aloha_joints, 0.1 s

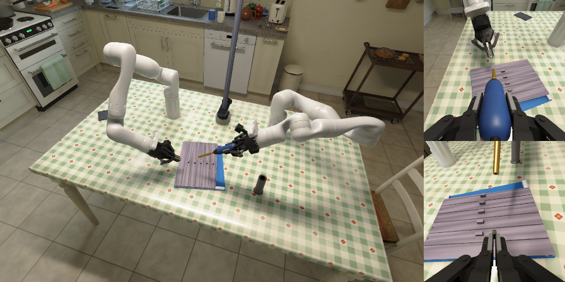R joints -6 52 -5 94 -47 69 132, 480 -124 861, -28 74 -61, 96 22 -17, 2. L joints -49 78 -104 109 48 54 34, 459 133 1003, 0 -79 -62, -100 0 0, 33. Camera 1116 223 1705, -68 -18 -71, -29 96 4
[-0.863, 1.367, -1.820, 1.906, 0.833, 0.940, 0.592, 0.39, -0.097, 0.902, -0.083, 1.640, -0.827, 1.198, 2.305, 0.02]

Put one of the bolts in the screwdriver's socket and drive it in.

[-0.829, 1.327, -1.804, 1.899, 0.839, 0.933, 0.562, 0.00, -0.097, 0.902, -0.083, 1.640, -0.827, 1.198, 2.305, 0.00]
